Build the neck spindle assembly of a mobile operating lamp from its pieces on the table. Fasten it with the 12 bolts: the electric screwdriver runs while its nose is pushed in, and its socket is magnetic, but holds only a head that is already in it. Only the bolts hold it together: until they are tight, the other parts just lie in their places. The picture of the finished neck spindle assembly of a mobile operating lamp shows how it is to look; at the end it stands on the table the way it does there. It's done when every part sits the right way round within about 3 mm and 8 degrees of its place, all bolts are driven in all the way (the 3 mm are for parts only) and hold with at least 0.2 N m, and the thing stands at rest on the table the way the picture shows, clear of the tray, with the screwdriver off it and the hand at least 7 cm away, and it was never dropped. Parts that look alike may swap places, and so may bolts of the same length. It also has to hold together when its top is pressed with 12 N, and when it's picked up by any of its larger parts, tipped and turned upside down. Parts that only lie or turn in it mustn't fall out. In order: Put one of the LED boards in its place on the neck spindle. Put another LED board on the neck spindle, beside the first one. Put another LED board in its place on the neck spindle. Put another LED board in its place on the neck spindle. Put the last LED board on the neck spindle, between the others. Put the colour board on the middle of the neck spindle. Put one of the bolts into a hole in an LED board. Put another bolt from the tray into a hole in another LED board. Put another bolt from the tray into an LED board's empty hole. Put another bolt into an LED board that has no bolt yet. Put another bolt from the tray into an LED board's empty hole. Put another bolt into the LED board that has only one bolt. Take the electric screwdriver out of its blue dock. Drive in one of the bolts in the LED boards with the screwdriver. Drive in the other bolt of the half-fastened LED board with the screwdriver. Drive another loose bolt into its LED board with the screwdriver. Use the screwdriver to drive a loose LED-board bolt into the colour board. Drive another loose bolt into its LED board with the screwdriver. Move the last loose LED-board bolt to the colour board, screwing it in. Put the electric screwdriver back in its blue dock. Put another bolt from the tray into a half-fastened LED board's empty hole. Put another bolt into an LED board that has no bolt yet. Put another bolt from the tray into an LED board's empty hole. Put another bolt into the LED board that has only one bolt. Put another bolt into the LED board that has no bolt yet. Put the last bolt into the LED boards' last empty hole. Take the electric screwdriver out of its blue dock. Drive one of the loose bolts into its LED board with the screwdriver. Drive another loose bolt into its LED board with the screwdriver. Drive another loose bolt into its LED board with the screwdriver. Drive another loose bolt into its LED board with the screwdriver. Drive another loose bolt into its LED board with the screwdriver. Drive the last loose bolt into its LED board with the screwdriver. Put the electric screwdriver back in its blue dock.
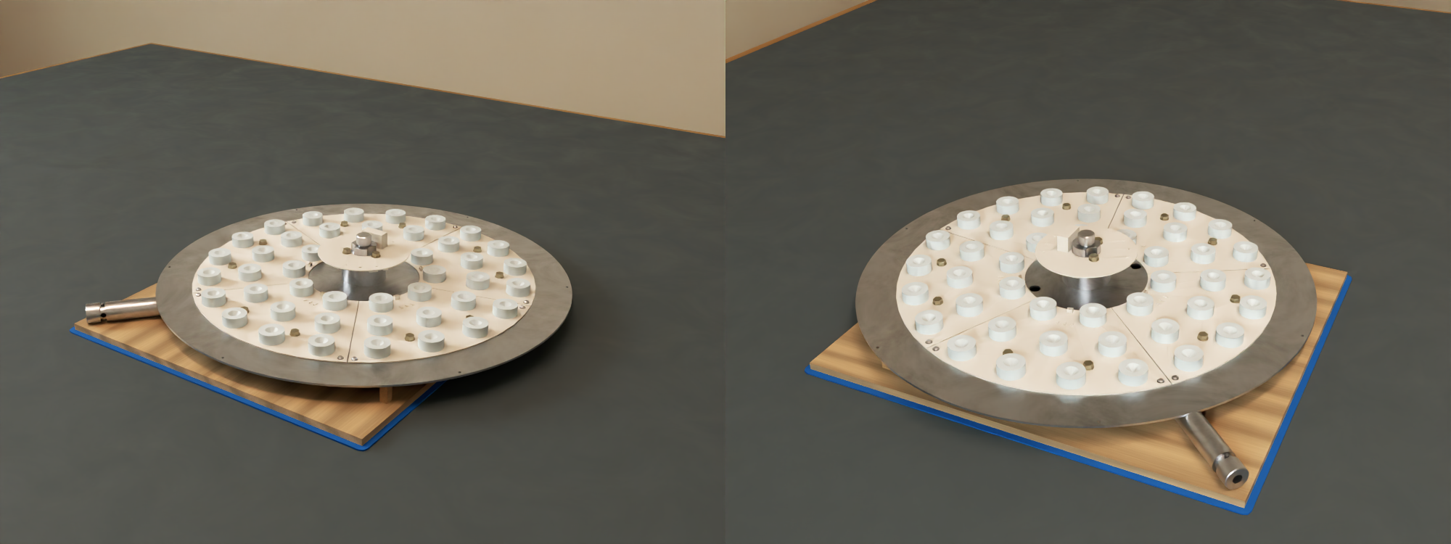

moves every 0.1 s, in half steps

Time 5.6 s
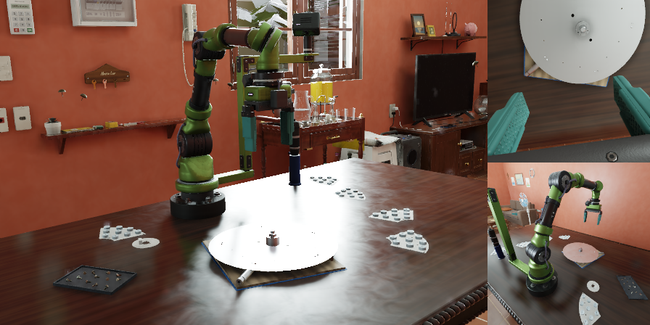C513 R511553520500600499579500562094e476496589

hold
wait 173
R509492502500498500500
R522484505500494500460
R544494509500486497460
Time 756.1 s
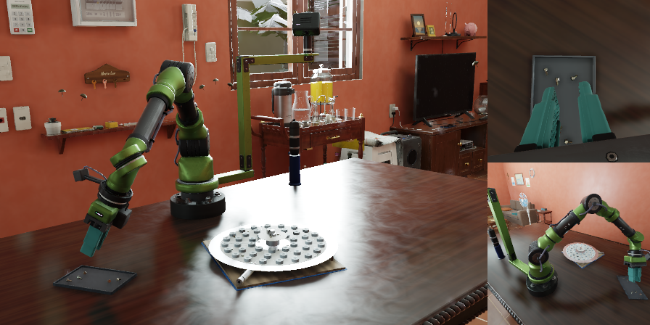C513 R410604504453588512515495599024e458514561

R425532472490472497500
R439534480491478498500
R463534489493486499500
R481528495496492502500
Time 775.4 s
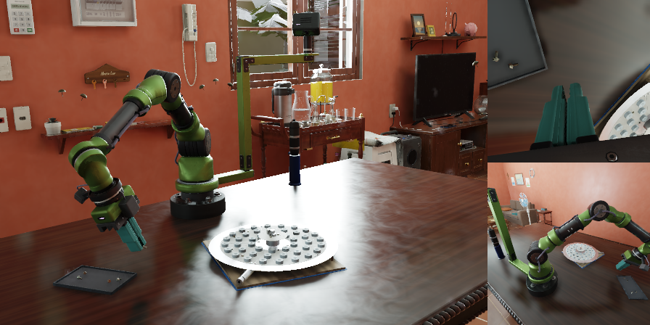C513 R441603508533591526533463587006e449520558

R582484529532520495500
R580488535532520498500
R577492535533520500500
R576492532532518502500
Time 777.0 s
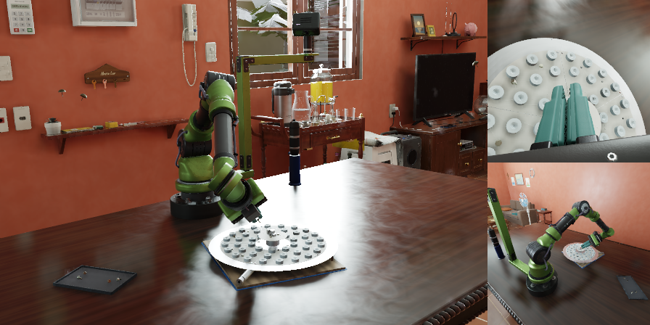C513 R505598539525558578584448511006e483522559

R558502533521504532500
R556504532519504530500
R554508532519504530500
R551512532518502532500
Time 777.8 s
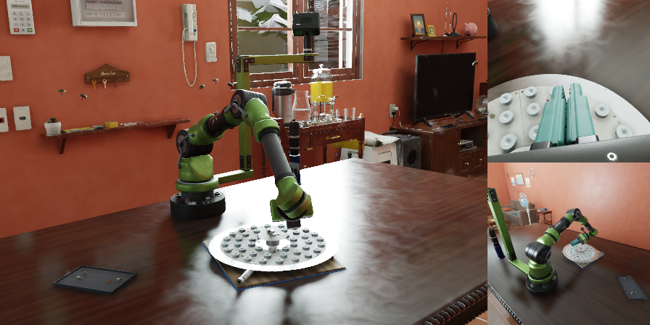C513 R526603554503542590600492500006e501534562

R524524519508498519500
R515524510506500512500e505526491
R508516503
hold
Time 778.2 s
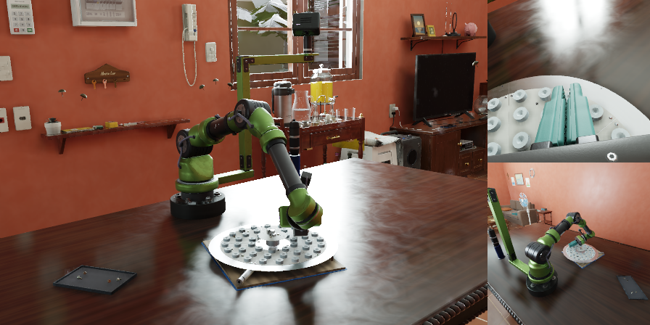C513 R529607556499539592600500501006e503539560

hold
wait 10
R500502500
R498504499
R500508497
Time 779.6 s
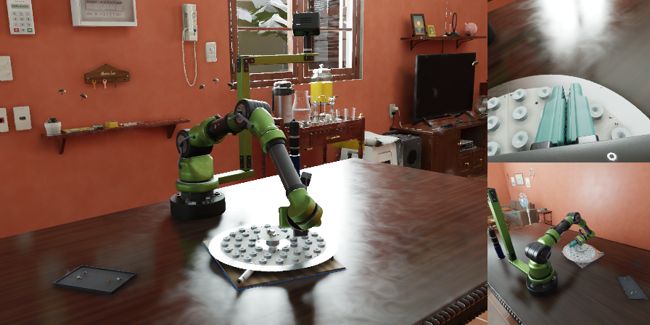C513 R529608556500540592600499501006e503540560

R500508497
R500508500
R500506500
R500504500
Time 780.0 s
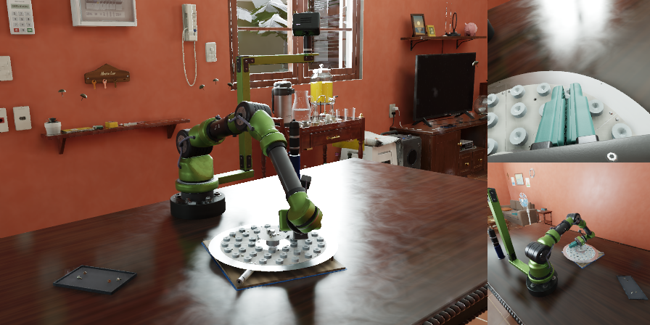C513 R529609555500539592600499501006e504541560

R500502500
hold
R499504502
R499504502499498502500
hold
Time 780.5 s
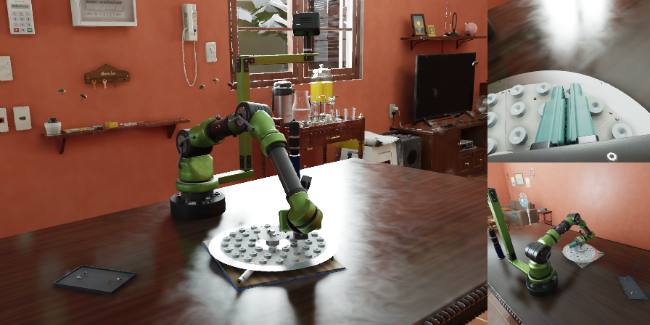C513 R529610555499540592600500501006e504541560

hold
R500504500500500500500
hold
hold
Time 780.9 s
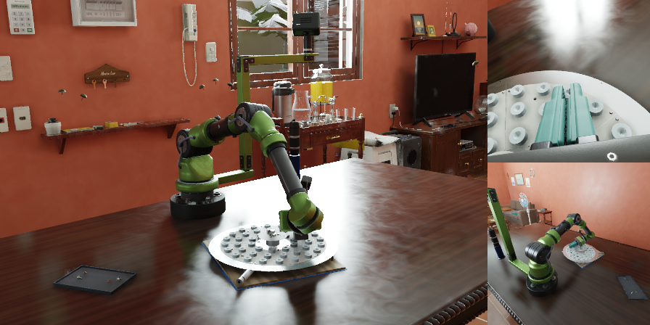C513 R529610555499539592600500501006e504541560

hold
hold
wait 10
R499502502
R499502504
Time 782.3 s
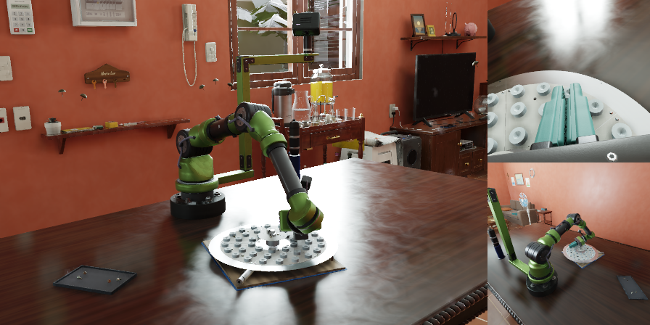C513 R529610555499539592600500501006e504541560

hold
R499504504
R499504504
R499504504
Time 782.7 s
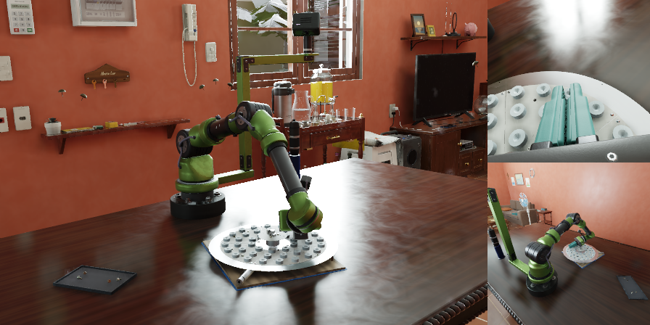C513 R529610556499540592600500501006e504541560

hold
hold
R501500498
R500500497
hold
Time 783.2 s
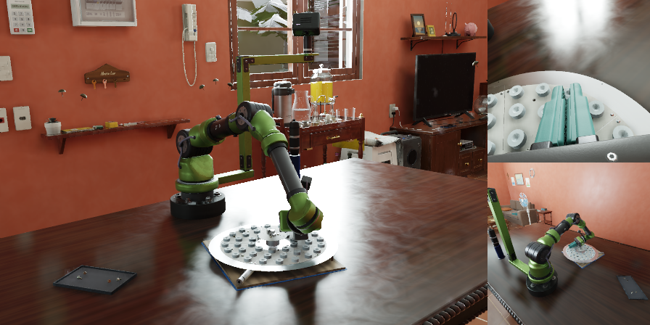C513 R529610556499540592600500501006e504541560

R500502500
hold
hold
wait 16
R498502499
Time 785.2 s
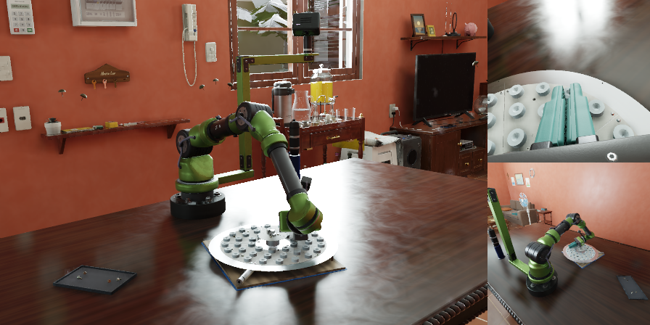C513 R529610556499540592600500501006e504541560

R500502500
R502502501
hold
R499502502
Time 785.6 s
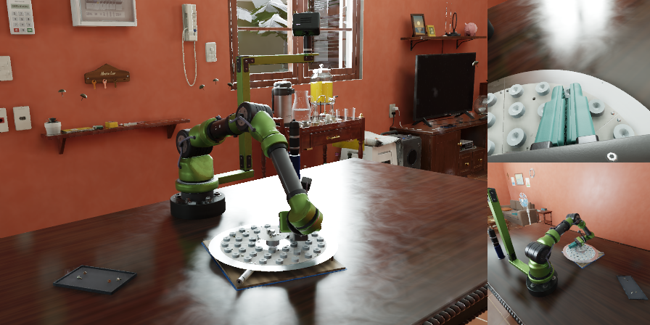C513 R529611556499540592600500501006e504541560

R500502503
hold
R497500500
R498500499
R501500498
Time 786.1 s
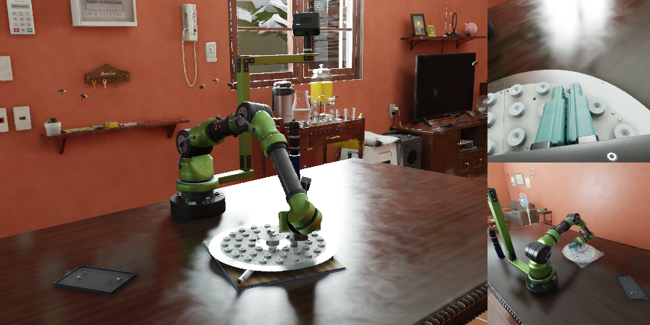C513 R528611556499540592600500501006e504541560

R503502500
R502502504
hold
R499502502
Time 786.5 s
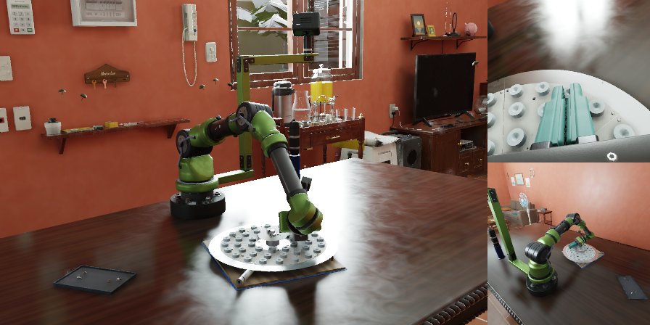C513 R529611556499540592600500501006e504541560

hold
R500502497
hold
hold
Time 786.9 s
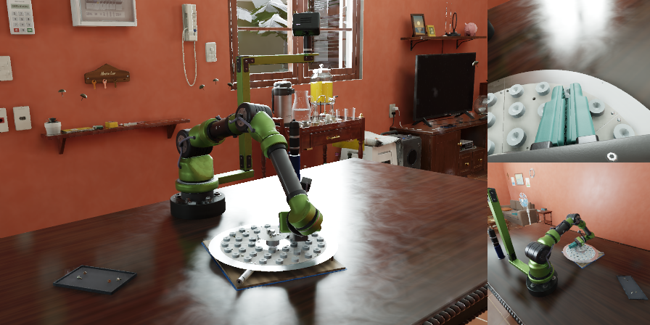C513 R529611556499539592600500501006e504542560

R500504500
hold
hold
hold
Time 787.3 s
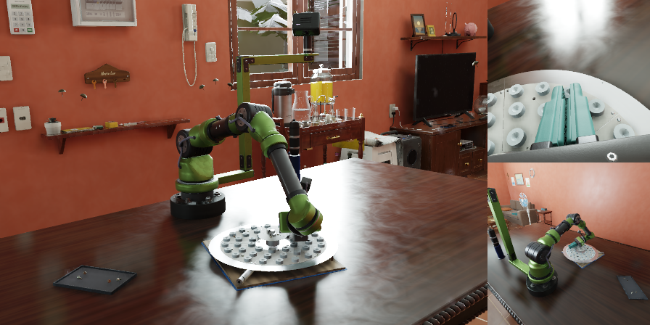C513 R529611556499539592600500501006e504542560

hold
hold
hold
hold
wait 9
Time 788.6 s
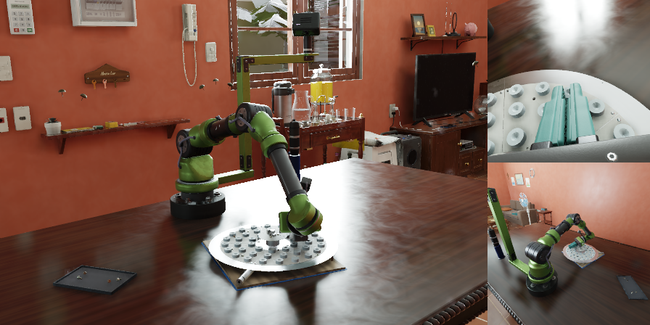C513 R529611556499539592600500501006e504542560

hold
hold
R501504498498500499514
R501504498498500499506
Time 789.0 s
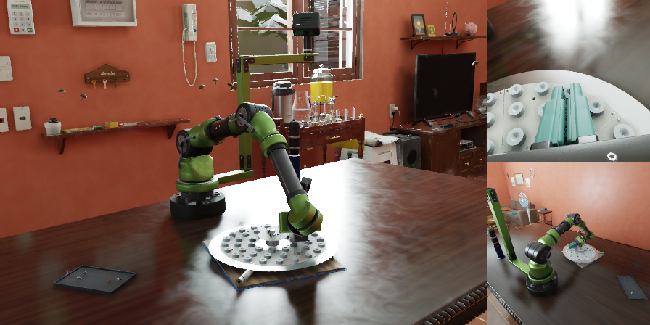C513 R529611556499539592600500501006e504542560

hold
hold
hold
hold
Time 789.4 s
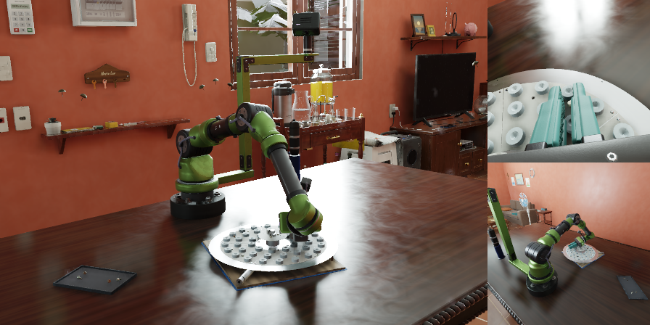C513 R529611556499540592600500501012e504542560

R500500500500500500500
R497498500
R498494499
R500490497
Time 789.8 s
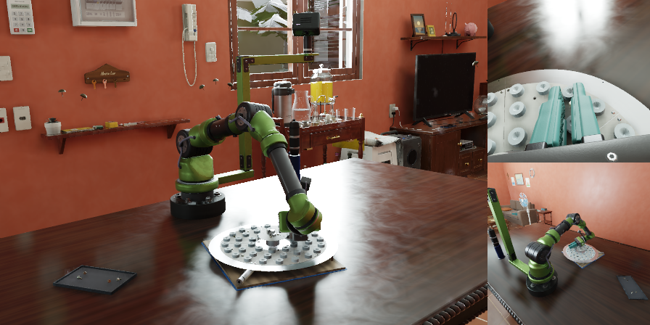C513 R528610556499540592600500501012e504541560

R500488497500500500512
R501490496
R501490496
R501490496
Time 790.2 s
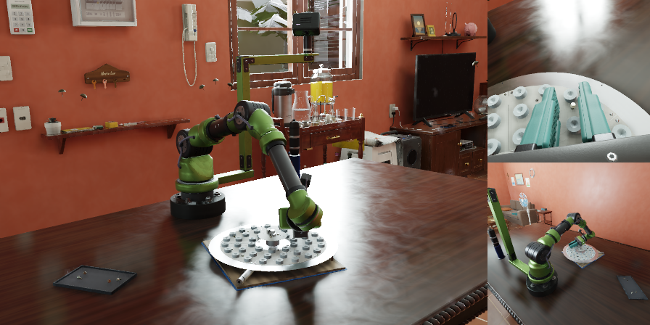C513 R529608555499540592600500501024e503540560

R501488496
R500490497
R500494500
hold
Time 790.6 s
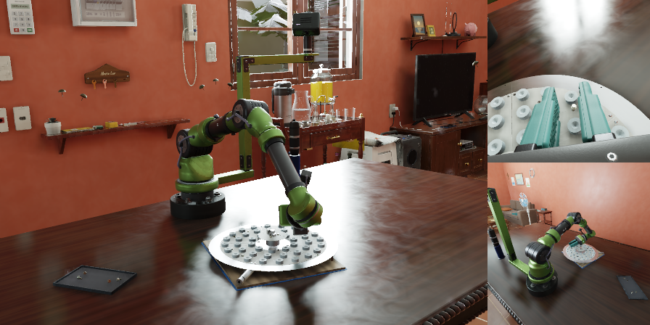C513 R529606554499540592600500501024e502539560

hold
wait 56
R498498499
R494488495498500499500
R486476492495498496500
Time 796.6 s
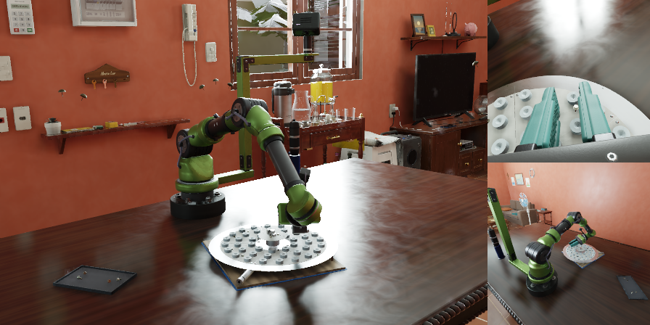C513 R528604554499541591600499501024e502538560

R469472481489496489500
R449474468484494482500
R429478457480490480500
R417482453476488479500
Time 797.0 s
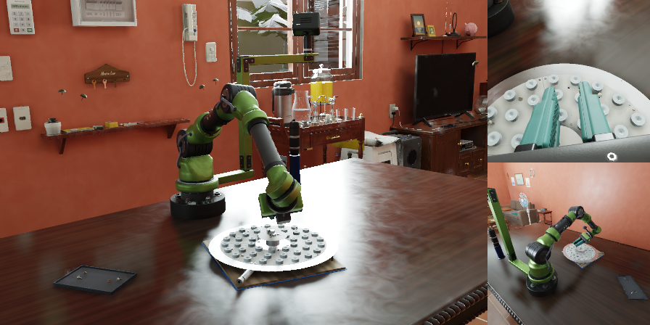C513 R515599546500552585599486508024e495530560

R416486454475488477500
R418490456475486477500
R416496454476484479500
R415500456475484480500
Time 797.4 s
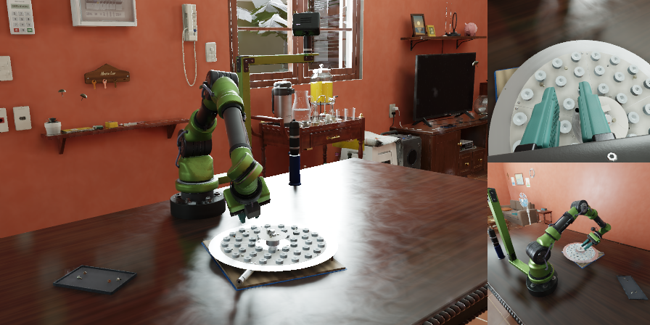C513 R497598536502568574594473522024e485521561

R415502456475484480500e463476504
R413502455475484480500
R409502457474482482500
R408504458472480483500
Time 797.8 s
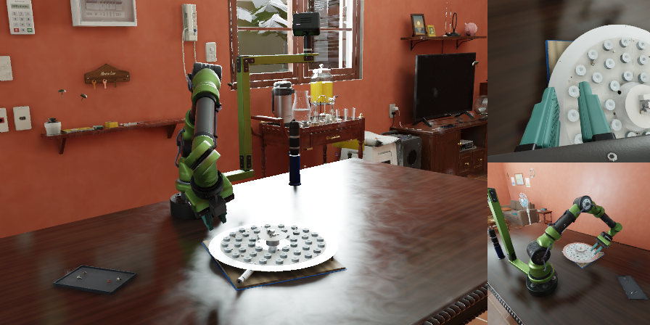C513 R477598527504580559585466540024e476516561

R407506463474480485500
R408506465474480485500
R408508468474480485500
R409510470473480486500
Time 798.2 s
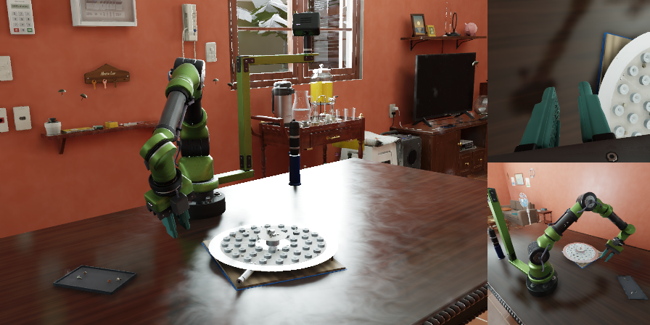C513 R456600519507590543573466559024e465513563

R409512467473478489500
R410514465473478489500
R409514467472478491500
R409516470473478492500
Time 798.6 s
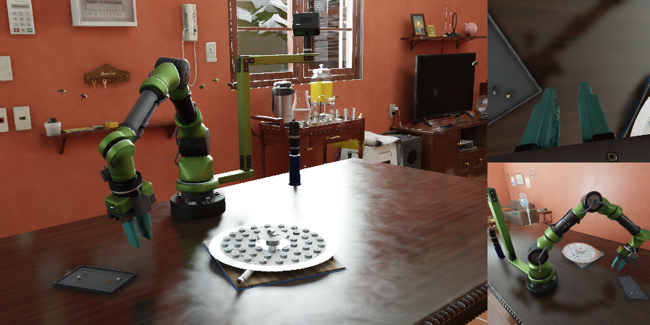C513 R436603512509596525559475577024e455512563

R408514471473478492500
R407514473472478493500
R407518475472478496500e458510502
R410524478472478496500e469518494
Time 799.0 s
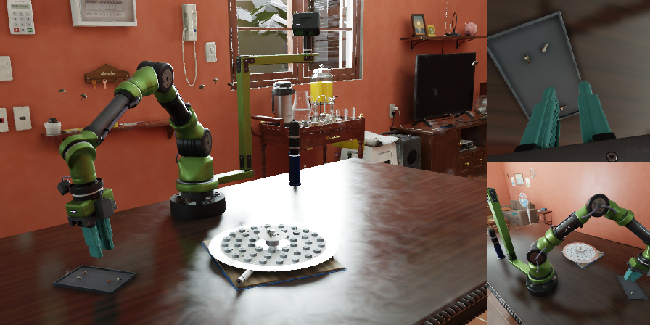C513 R416607506511599507544489589024e444514564

R422528479477480497500e476524486
R435534482481484498500e480528484
R457534489486490499500e490524484
R478528495492494501500
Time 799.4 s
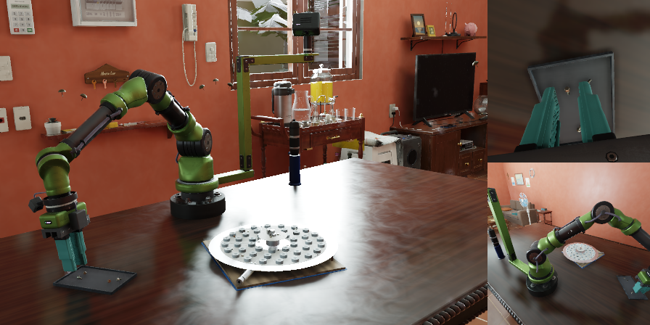C513 R404613503512599496534500594024e439520560

R491516498e502510491
hold
hold
R500500500
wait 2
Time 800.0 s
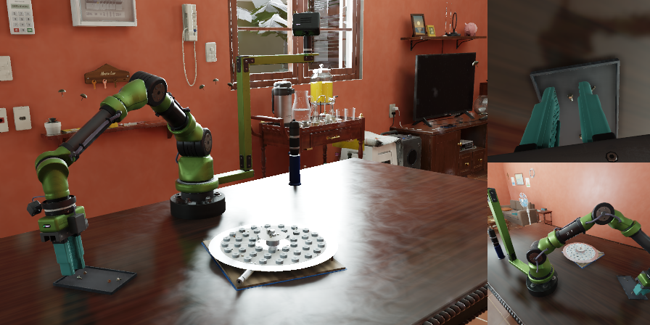C513 R403615503511599495533501594024e440521559

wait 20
R500502500500500500486
R500504500
R500506500501500498500
R500506500
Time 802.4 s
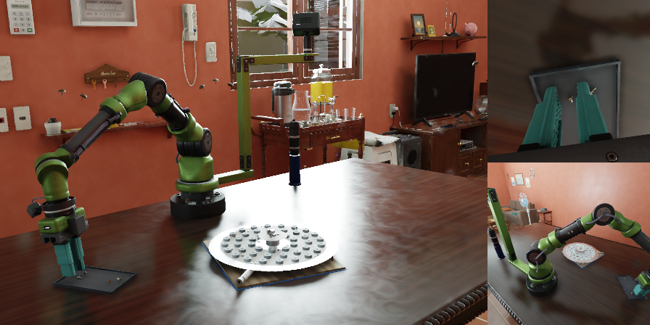C513 R403616503512599496533500594013e439522559

R499506502
R497508500
R499510502
R500508500
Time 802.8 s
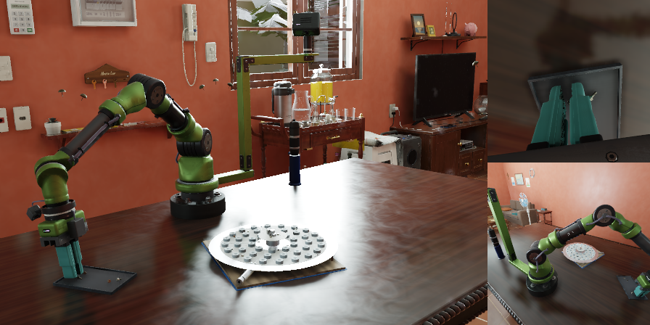C513 R403618503512599496533500594010e439523559

R500506500
R500506500
hold
R500504500
R499504502500500500490
hold
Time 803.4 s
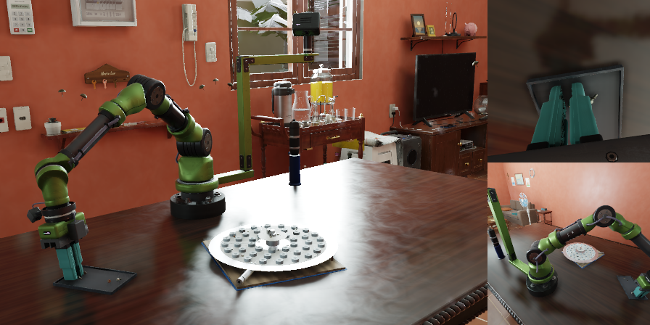C513 R403619503512599495533500594010e439523558

hold
hold
hold
hold
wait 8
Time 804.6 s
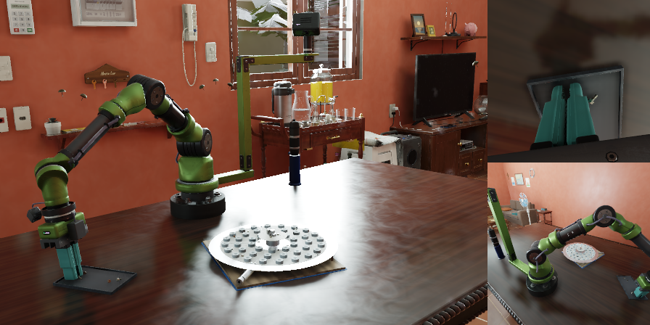C513 R403619503512599495533500594006e438523558

hold
hold
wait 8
R502502501
R503488500
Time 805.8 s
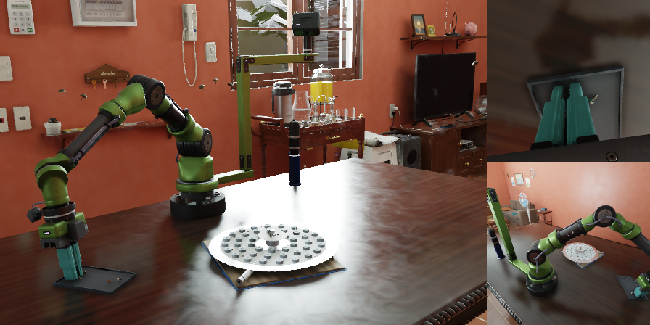C513 R403619503512599495533500594006e438523558

R506472499501502498500
R523460506507510495500
R546458516512520491500
R561464520516528490500
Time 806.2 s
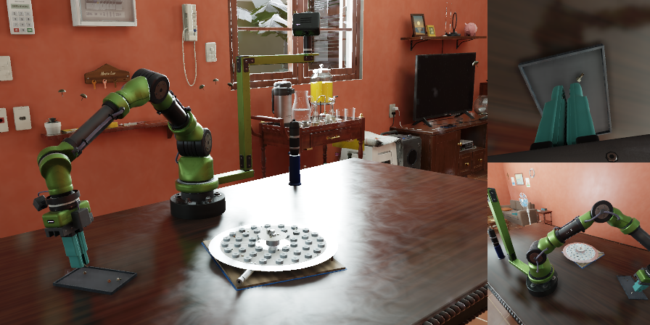C513 R408611505515599499541495591006e442519560

R568472520517530488500
R568480523519530489500
R568482523520532490500
R570482524521532489500
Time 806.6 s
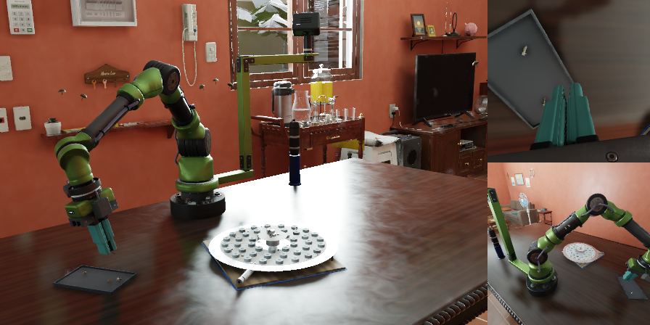C513 R423606510524597507560480577006e449514562

R570484527521530489500e535488504
R569484526522530492500
R567484522523530493500
R564486525523528493500
